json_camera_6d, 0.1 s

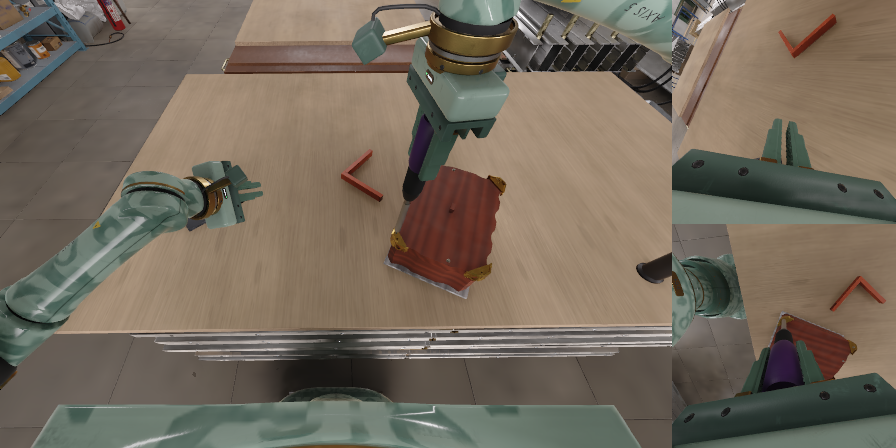R 114 -84 341, 0 56 83, -15 -82 55, 34. L -171 -71 549, 37 -21 90, 19 97 15, 8. Base. Head 0 56. Camera 534, 0 -56 -83
{"right": {"position": [0.114, -0.084, 0.341], "rotation": [-0.989, 0.123, -0.083, -0.148, -0.820, 0.553], "gripper": 0.034}, "left": {"position": [-0.171, -0.071, 0.549], "rotation": [0.908, -0.121, -0.402, 0.193, 0.970, 0.145], "gripper": 0.008}, "base": [0.000, 0.000, 0.000], "head": [0.001, 0.978]}

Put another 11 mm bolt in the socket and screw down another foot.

{"right": {"position": [0.113, -0.084, 0.341], "rotation": [-0.988, 0.127, -0.085, -0.153, -0.818, 0.554], "gripper": 0.024}, "left": {"position": [-0.198, -0.075, 0.554], "rotation": [0.833, -0.426, -0.353, 0.441, 0.897, -0.042], "gripper": 0.009}, "base": [0.000, 0.000, 0.000], "head": [0.003, 0.976]}
